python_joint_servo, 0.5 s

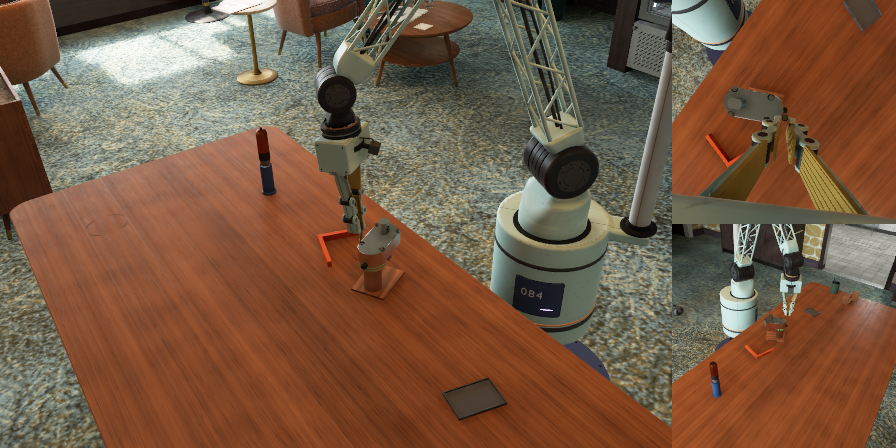R joints 56 16 125 5 43 -146, 343 -423 228, 1 10 -100, 100 -8 0, 10. Torso joints 21. Base. Camera 1588 110 1161, -74 -35 -57, -39 92 -6
arm.servo_j([0.975, 0.278, 2.184, 0.096, 0.758, -2.540])
arm.gripper.move(0.010)
torso.move(0.021)
base.move(0.000, 0.000, 0.000)

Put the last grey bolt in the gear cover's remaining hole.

arm.servo_j([1.101, 0.342, 2.130, 0.168, 0.881, -2.662])
arm.gripper.move(0.000)
